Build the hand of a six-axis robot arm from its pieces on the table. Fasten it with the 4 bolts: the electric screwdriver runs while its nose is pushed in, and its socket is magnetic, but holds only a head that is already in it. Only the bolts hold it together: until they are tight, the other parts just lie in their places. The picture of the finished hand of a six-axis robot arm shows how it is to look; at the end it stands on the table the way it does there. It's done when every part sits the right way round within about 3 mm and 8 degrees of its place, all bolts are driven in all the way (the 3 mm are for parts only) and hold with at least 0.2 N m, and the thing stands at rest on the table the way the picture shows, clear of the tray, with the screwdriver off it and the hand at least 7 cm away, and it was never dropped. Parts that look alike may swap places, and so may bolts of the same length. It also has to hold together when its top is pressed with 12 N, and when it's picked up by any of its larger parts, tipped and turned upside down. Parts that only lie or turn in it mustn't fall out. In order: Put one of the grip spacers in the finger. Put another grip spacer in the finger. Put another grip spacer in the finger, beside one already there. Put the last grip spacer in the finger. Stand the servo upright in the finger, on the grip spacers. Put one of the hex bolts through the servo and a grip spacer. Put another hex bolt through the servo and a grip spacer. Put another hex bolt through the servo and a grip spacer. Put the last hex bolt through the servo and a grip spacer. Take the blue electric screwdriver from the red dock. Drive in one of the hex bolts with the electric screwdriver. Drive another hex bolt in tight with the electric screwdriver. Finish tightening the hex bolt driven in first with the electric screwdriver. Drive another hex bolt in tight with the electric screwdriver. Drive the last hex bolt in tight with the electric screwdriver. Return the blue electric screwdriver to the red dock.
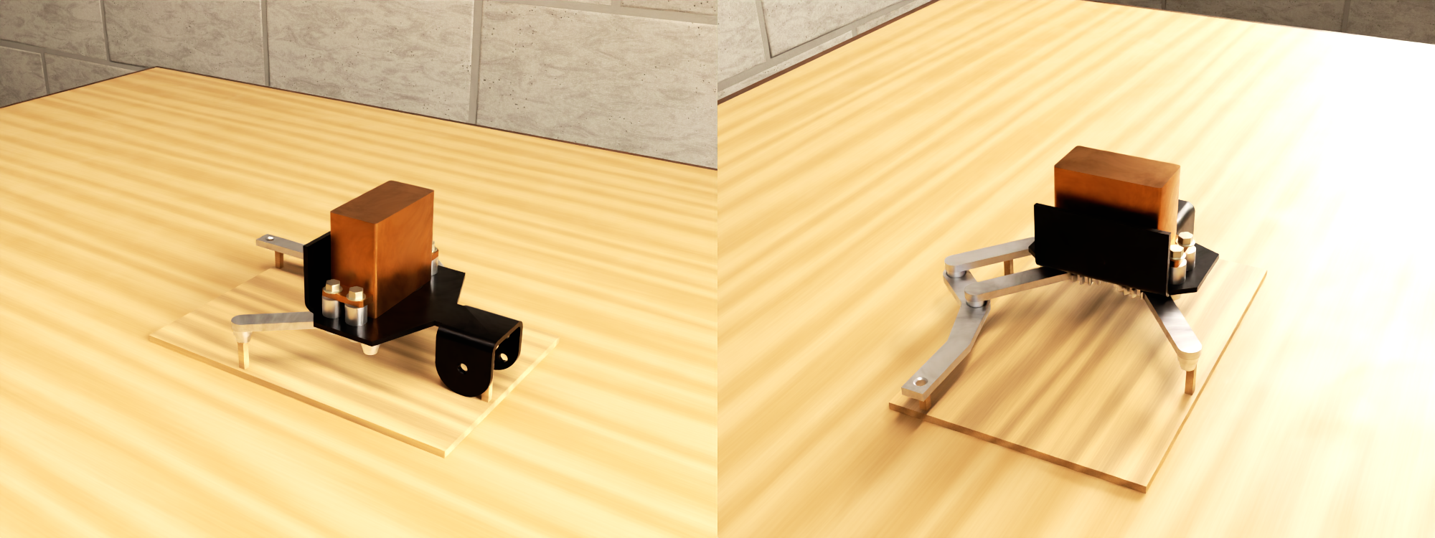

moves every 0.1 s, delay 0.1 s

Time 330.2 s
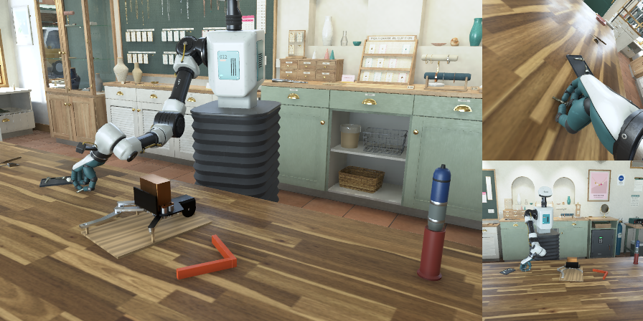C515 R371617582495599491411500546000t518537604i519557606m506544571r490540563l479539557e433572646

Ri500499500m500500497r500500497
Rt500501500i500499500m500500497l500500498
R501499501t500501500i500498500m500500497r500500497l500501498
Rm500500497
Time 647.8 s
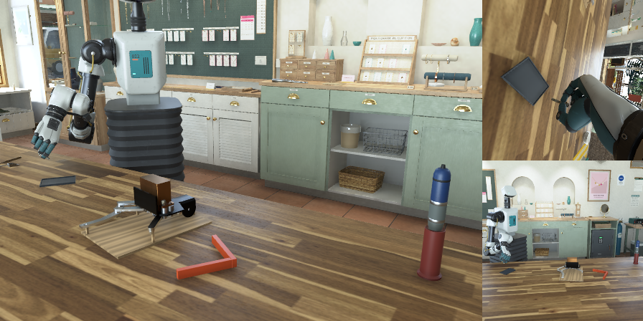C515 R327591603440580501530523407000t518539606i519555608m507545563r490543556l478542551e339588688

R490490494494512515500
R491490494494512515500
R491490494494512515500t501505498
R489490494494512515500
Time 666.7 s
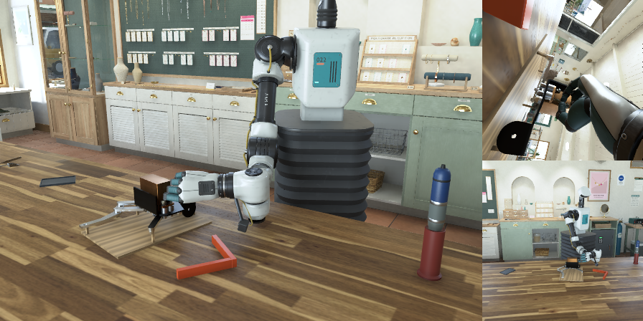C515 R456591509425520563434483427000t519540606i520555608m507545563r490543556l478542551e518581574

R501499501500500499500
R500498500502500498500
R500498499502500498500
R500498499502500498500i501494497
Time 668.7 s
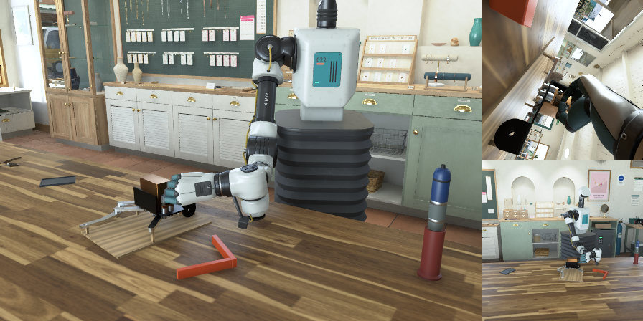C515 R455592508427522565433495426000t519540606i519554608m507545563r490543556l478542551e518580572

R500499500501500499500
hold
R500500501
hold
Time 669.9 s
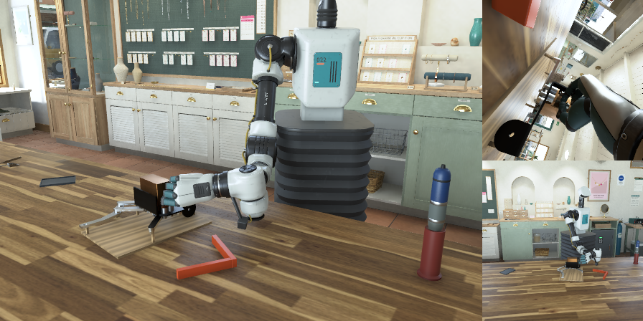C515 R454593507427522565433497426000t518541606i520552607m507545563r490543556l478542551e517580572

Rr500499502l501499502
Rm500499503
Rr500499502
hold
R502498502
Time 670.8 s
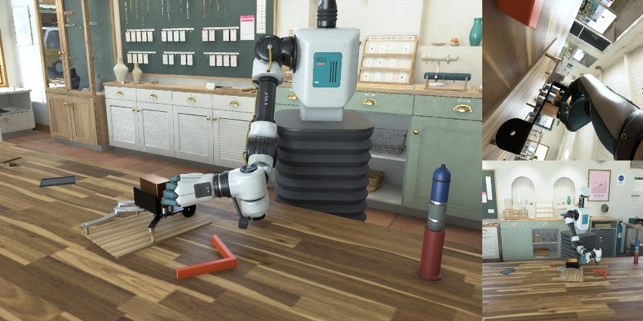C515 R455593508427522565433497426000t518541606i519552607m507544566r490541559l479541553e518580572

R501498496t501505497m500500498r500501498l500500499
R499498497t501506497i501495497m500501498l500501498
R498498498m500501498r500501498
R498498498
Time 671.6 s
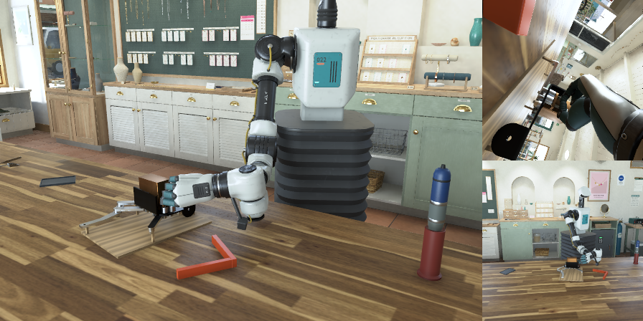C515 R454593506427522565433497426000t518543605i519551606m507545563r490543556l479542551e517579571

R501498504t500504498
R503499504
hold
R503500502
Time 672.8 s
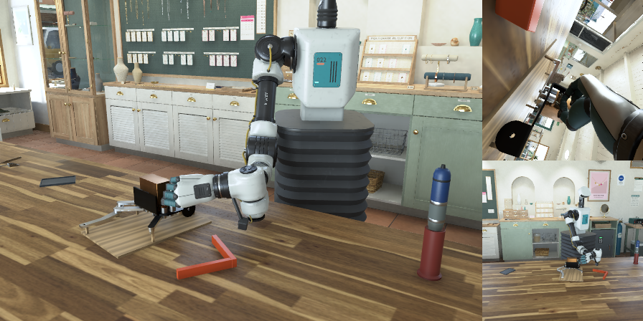C515 R455593507427522565433497426000t517544605i519551607m507544564r490542557l479541552e518580571

Rr500501499l500501499
Rt501502499i501497498m500500501r499500500l500500501
Rt501497500i500502499m500499505r500498504l500499503
Rt500493501i499506500m500498508r500500506l500499505
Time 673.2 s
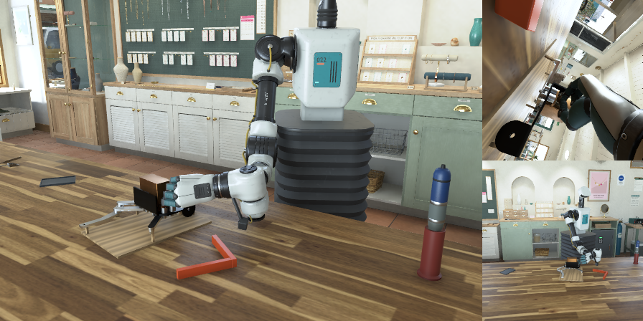C515 R455593507427522565433497426000t517544605i520551607m506544564r490542557l479541552e517580571

Rt500492502i498507501m500499508r500498508l500498506
Rm500500506
Rt500495502i499503501m500501503l501499503
Rt500495501i500502500
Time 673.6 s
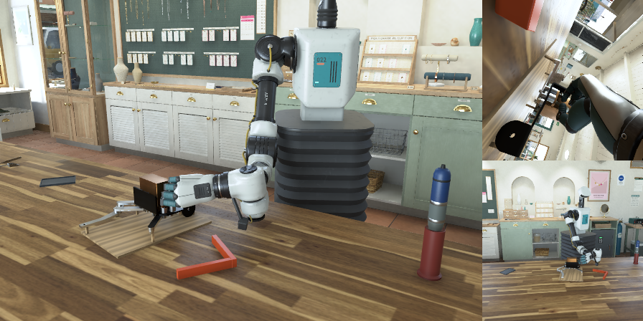C515 R455593507427522565433497426000t518538605i518558608m506543574r490540565l478539559e518580571

R500498501t500495502i500502500
Rt500493502i500503500
R502498500t500497501
R504498498t500499500
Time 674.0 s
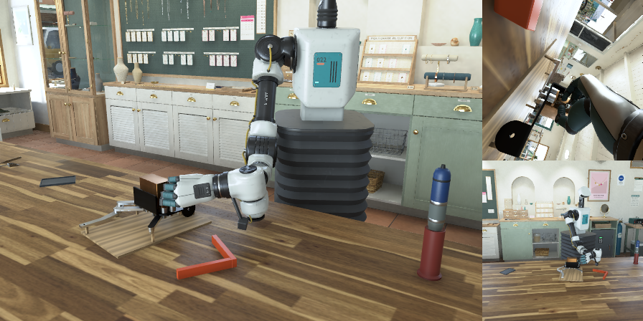C515 R454593507427522565433497426005t518532607i518560608m506543574r490540566l479539560e518580571

R505497497
R507495496t500501499
R509494495
R509489493
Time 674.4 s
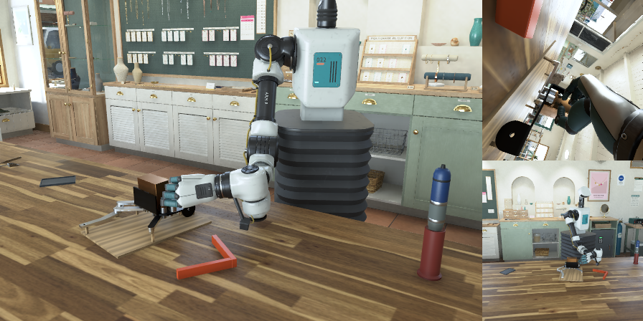C515 R457592506427522565433497426005t518532606i518561608m506543574r490540566l479539560e519579570

R509483492
R509476492
R508470493
R507470495
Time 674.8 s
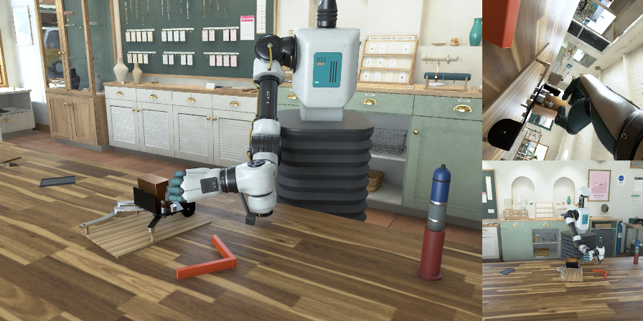C515 R460585502427522565433497426005t518532606i518561608m506543574r490540566l479539560e521577566

R506474496
R504482497
R503489499
R502494501
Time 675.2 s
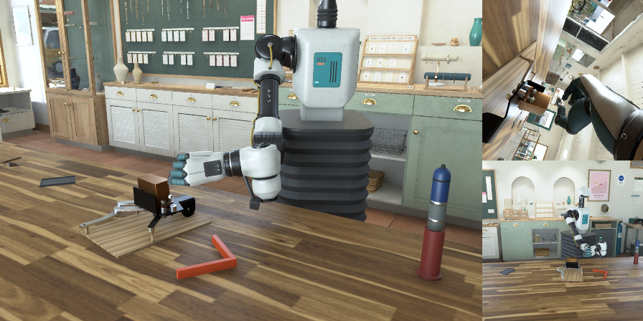C515 R462576500427522565433497426005t518532606i518561608m506543574r490540566l479539560e522575564

hold
hold
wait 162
R501499501500499500500
R502503503499494500500
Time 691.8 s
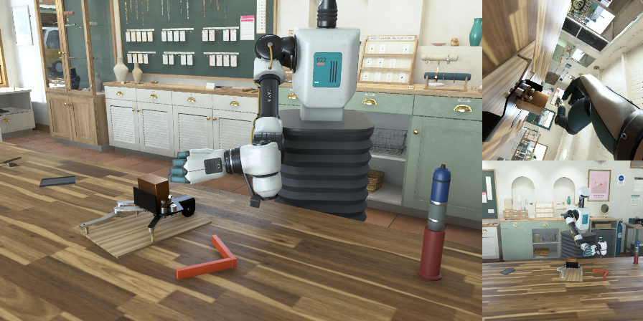C515 R462575500427522565433497426005t518532606i518561608m506543574r490540566l479539560e522575564

R503508506499488500500
R504511509499484499500
R503511510499483499500
R503512509499482500500
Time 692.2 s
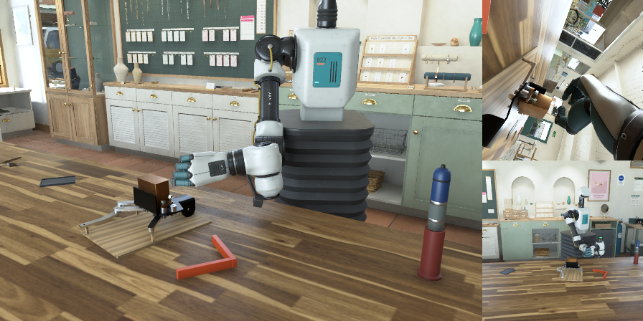C515 R462580502417524550447496415005t518532606i518561608m506543574r490540566l479539560e524582576

R502513509499482500500
R501513508499485500500
R500512508499487500500
R499511506499492500500
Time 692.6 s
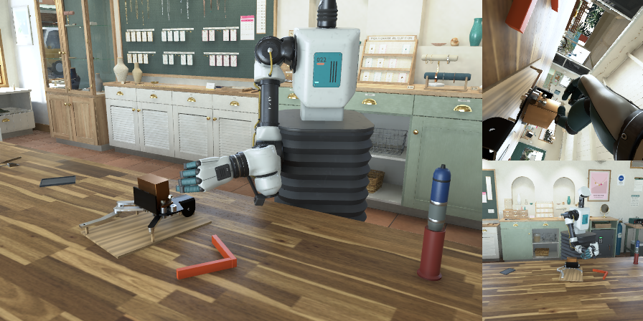C515 R462586504408524529469495405005t518532606i518561608m506543574r490540566l479539560e523587591

R497510504499496500500
R496510502500498500500
R495511502
R496510502
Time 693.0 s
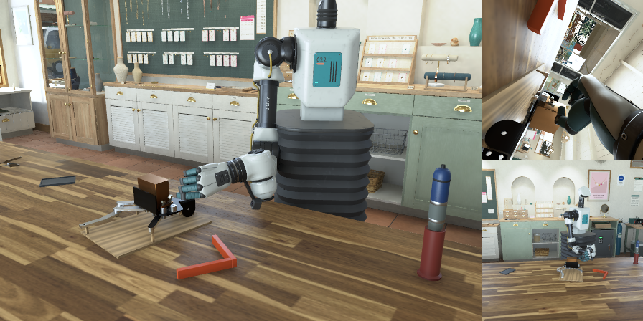C515 R461591505406525523475495403005t518532606i518561608m506543574r490540566l479539560e521588595

R497509502
R498505501
R500501501
hold
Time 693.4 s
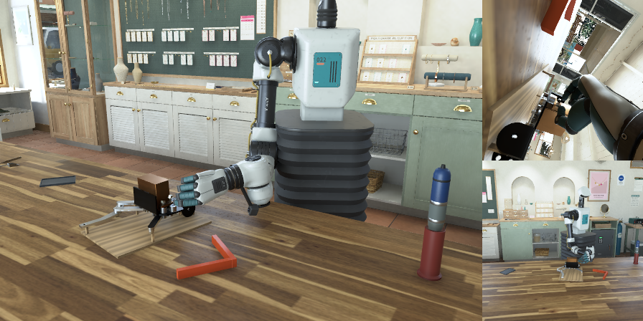C515 R459595506406525523475495403005t518532606i518561608m506543574r490540566l479539560e520588595

hold
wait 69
R499498501
R498499501
R498499501
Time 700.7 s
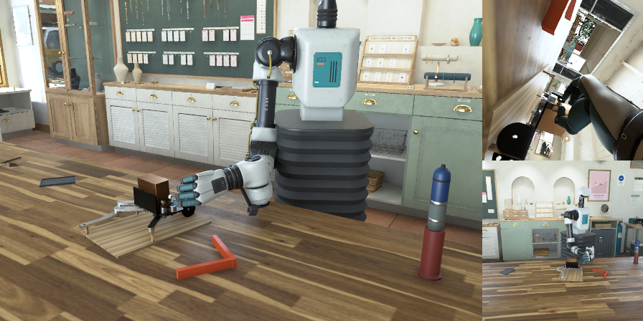C515 R459594506406525523475495403005t518532606i518561608m506543574r490540566l479539560e519588596

R498499501
R498499501
R498499502
R498499502
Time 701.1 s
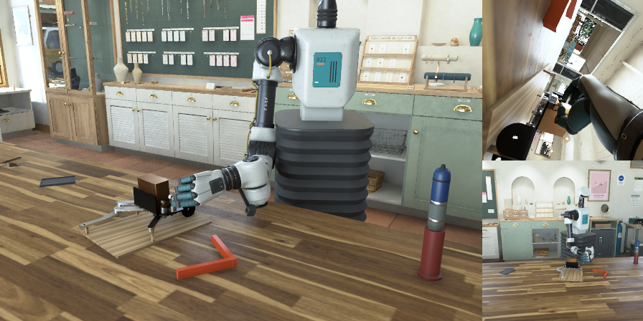C515 R457595506406525523475495403005t518532606i518561608m506543574r490540566l479539560e518588596

R498498502500501500500
R498498502
R497498501
R497498501
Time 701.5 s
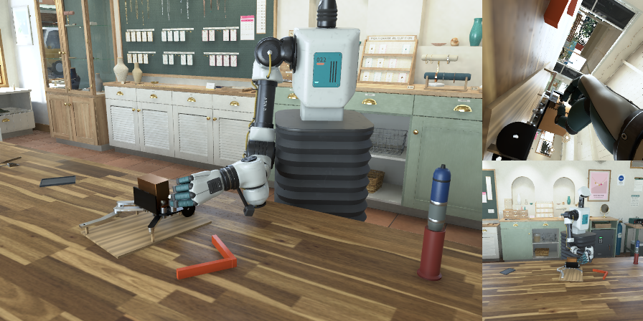C515 R456595507406525524474495404005t518532606i518561608m506543574r490540566l479539560e517588596

R497498501
R498498501
R498499501
R498499501
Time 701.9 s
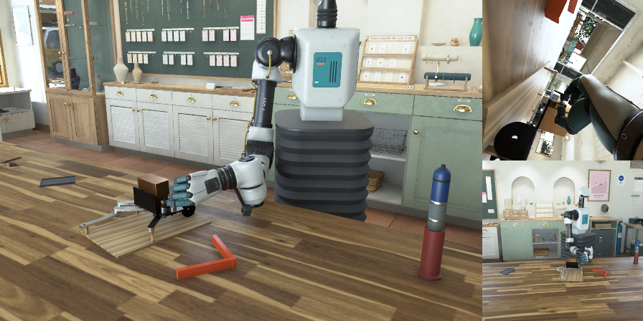C515 R455595507406525524474495404005t518532606i518561608m506543574r490540566l479539560e516588596

R498499502
hold
hold
hold
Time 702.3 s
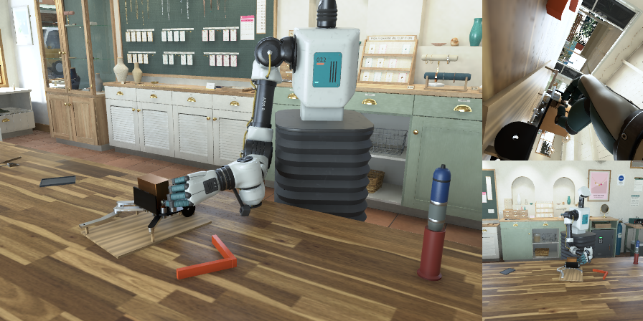C515 R454595507406525524474495404005t518532606i518561608m506543574r490540566l479539560e515588596

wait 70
R500497501
hold
R500497501
hold
hold
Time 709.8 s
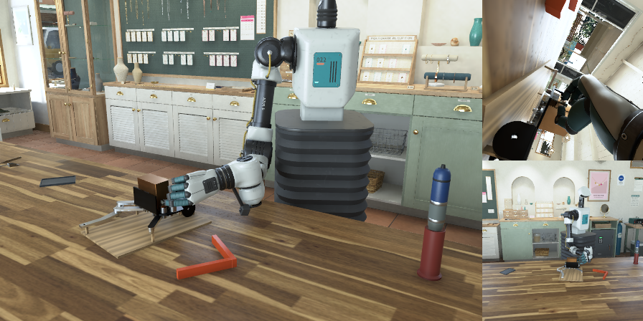C515 R454595507406525524474495404005t518532606i518561608m506543574r490540566l479539560e515588596

hold
hold
hold
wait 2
Ri500499500
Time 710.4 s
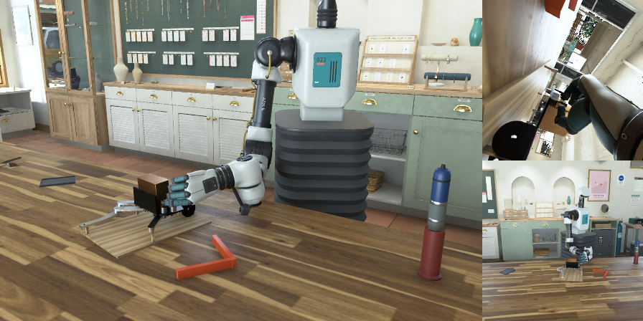C515 R454595507406525524474495404005t518532606i518561608m506543574r490540566l479539560e515588596

Rt500503499i500497499m500500499r500501499l500500499
Rt500504498i500496498m500500497r500500497l500500497
Rt500504499
Rm500500497r500500497
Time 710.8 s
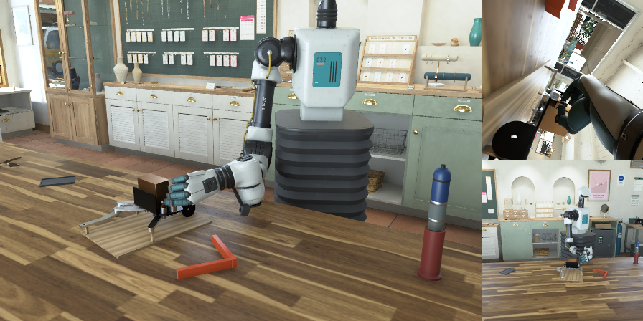C515 R454595507406525524474495404000t518535605i519558606m506543572r490540563l479539557e515588596

Ri500499500m500500497r500500497l501500497
Rt500501500i500499500m500500497
Rt500501500i500498500m500500497r500500497
Rt500502500m500500497l500501498
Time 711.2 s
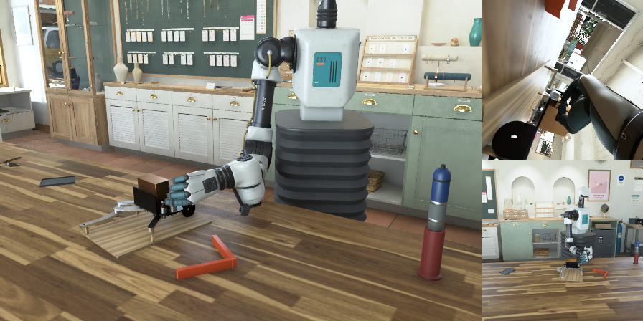C515 R454595507406525524474495404000t518537605i519557606m506543568r490540560l480539555e515588596

Ri500498500m500500497r500501498
hold
Rt500502499m500501498r500501499l500501499
Ri500498499r500501499
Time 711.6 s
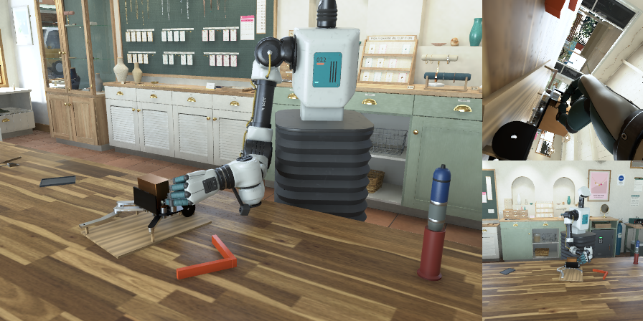C515 R454595507406525524474495404000t518538605i519556607m506544565r490541559l479540553e515588596

hold
Rr500501499
Rt500502500
Ri500498500
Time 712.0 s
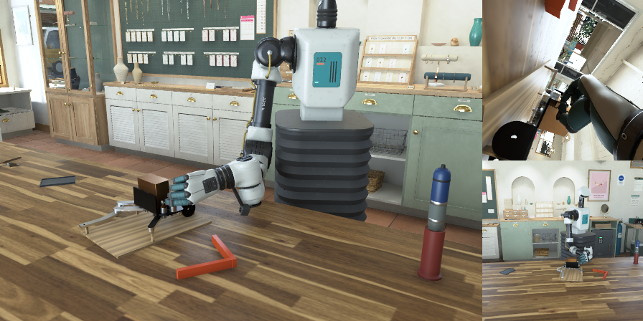C515 R454595507406525524474495404000t518539605i519556607m506544564r490542557l479541552e515588596

hold
Ri500497499
Rt500502499
hold
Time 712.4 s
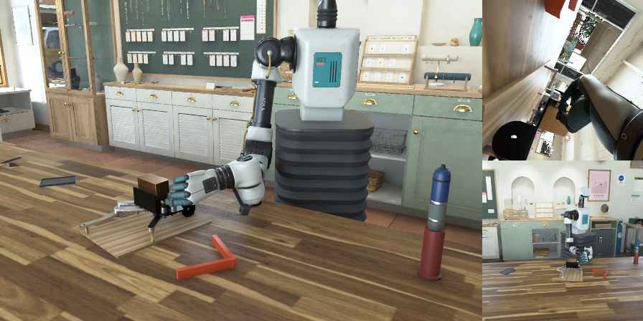C515 R454595507406525524474495404000t518539605i519555607m506544564r490542557l479541552e515588596

hold
hold
hold
hold
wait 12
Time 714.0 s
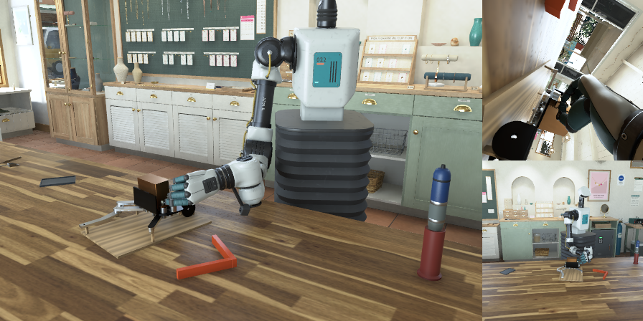C515 R454595507406525524474495404000t518539605i519555607m506544564r490542557l479541552e515588596

hold
hold
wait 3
Ri501497499
hold
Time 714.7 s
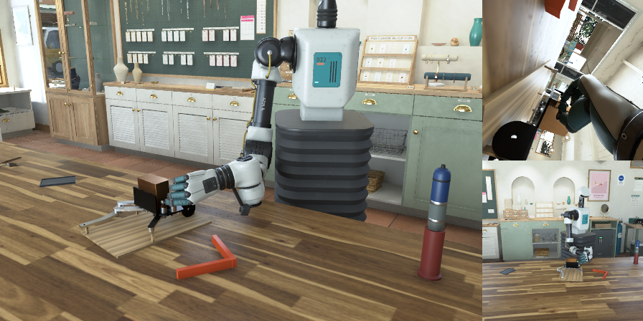C515 R454595507406525524474495404000t518539605i519555607m506544564r490542557l479541552e515588596

Rt500503499
hold
hold
hold
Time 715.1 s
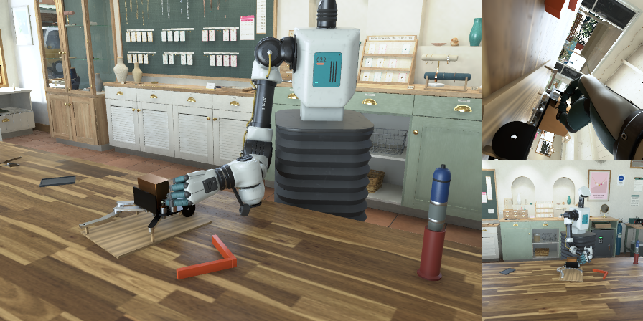C515 R454595507406525524474495404000t518539606i519555608m506544564r490542557l479541552e515588596

hold
hold
hold
hold
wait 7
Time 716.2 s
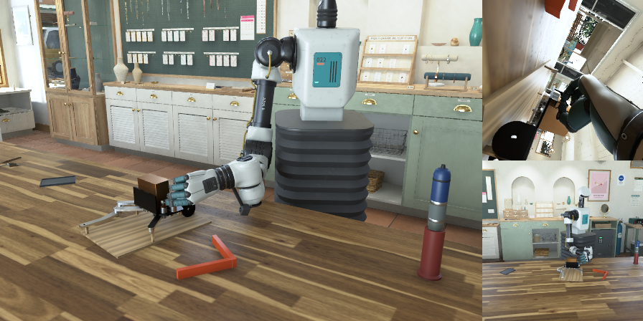C515 R454595507406525524474495404000t518539606i519555608m506544564r490542557l479541552e515588596

hold
hold
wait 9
Rt501503499
hold
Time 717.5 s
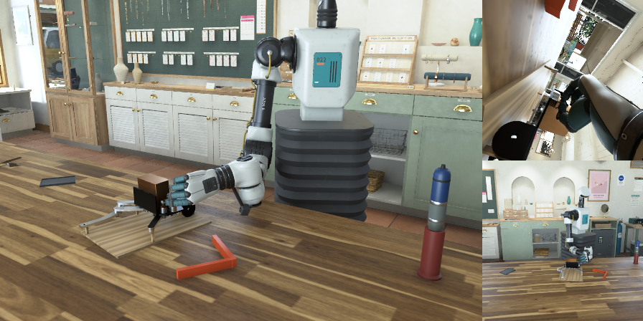C515 R454595507406525524474495404000t518539606i519555608m506544564r490542557l479541552e515588596

hold
Rt500503498i500496498
R501496501t500504498i500495498m500500499r500501499l499501499
R501495501
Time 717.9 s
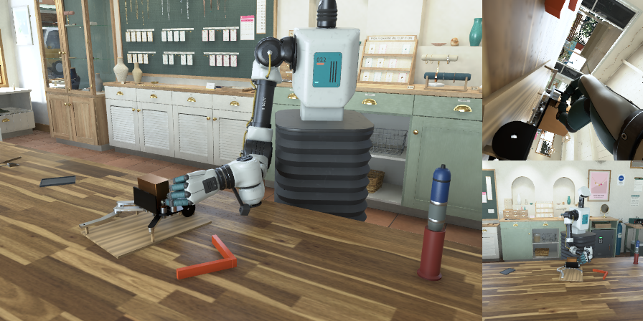C515 R454594507406525524474495404000t518539606i519555608m506544564r490542557l479541552e515588596

R501495501
R501495501m500501499r500500499l500500499
R500494501
R500494501
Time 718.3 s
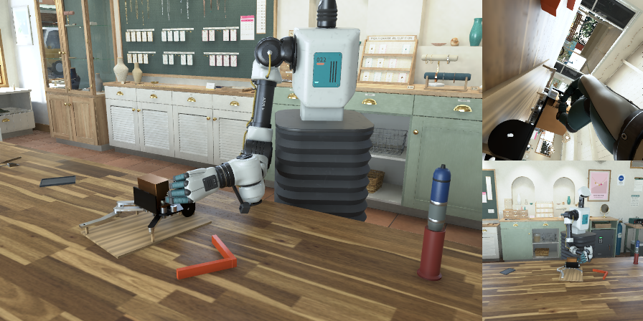C515 R454593507406525524474495404000t518539606i519555608m507545563r490543556l478542551e515588596

R501493501
R501493501
R501493501
R500493501
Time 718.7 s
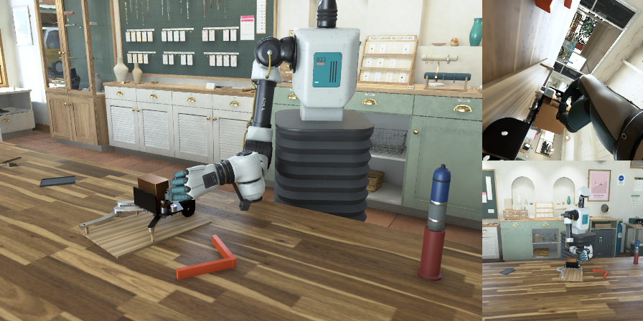C515 R454591507406525524474495404000t518539606i519555608m507545563r490543556l478542551e515588596

R500492501
R500491500
R501492501
R501494501
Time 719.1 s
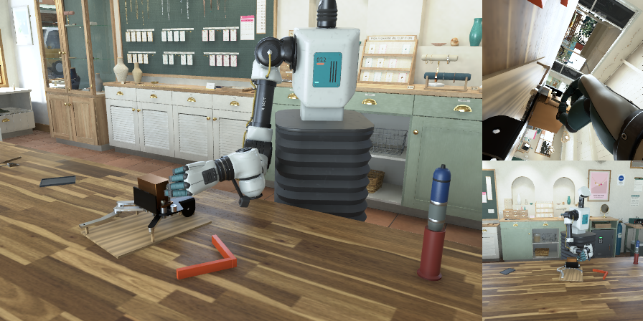C515 R453588507406525524474495404000t518539606i519555608m507545563r490543556l478542551e515588596

hold
hold
hold
hold
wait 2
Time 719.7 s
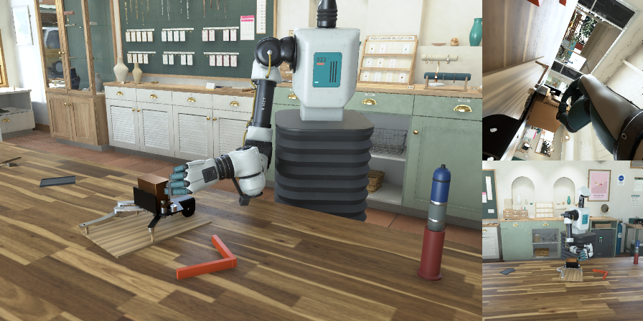C515 R453588507406525524474495404000t518539606i519555608m507545563r490543556l478542551e515588596

hold
hold
hold
hold
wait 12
